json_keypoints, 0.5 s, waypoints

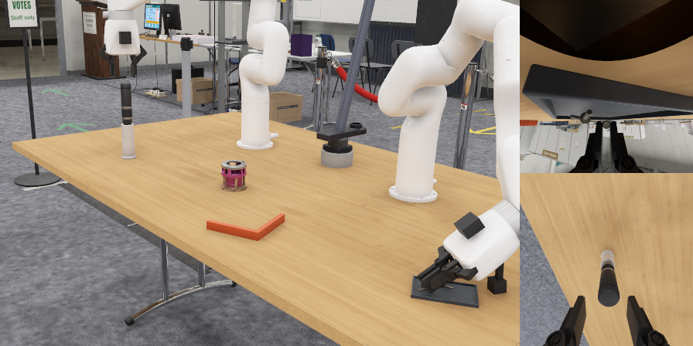R 486 -452 276, 0 1 -100, -96 28 0, 50. L 491 684 36, 67 -42 -61, 53 85 0, 8. Camera 1348 1200 510, -62 -73 -29, -76 65 2
{"right": {"points": [485.5, -453.0, 395.8, 519.5, -461.7, 275.9, 452.6, -442.5, 275.7]}, "left": {"points": [411.2, 735.1, 109.4, 498.7, 696.3, 35.7, 483.6, 672.4, 35.8]}}

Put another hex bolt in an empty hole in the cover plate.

{"right": {"points": [485.5, -453.0, 395.8, 519.5, -461.6, 275.9, 452.6, -442.5, 275.7]}, "left": {"points": [438.8, 583.9, 185.1, 484.0, 531.8, 86.4, 466.8, 521.0, 86.3]}}
